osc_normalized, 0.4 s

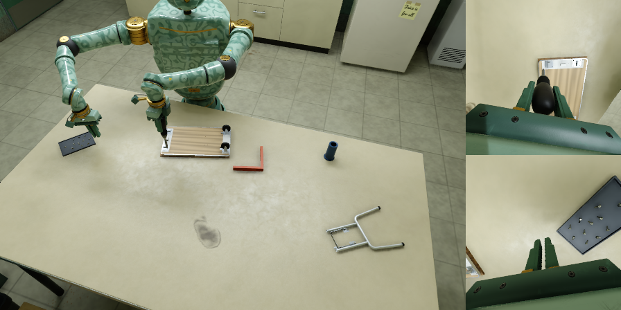R 502 -401 828, 5 15 -99, -4 -99 -15, 8. L 546 -76 936, 0 -1 -100, -97 26 0, 34. Base. Camera 1477 246 1854, -65 -2 -76, -4 100 1

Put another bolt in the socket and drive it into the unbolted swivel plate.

[0.025, -0.351, -0.044, -0.174, 0.076, -0.341, 0.84, 0.000, 0.000, 0.000, 0.000, 0.000, 0.000, 0.56, 0.000, 0.000, 0.000]
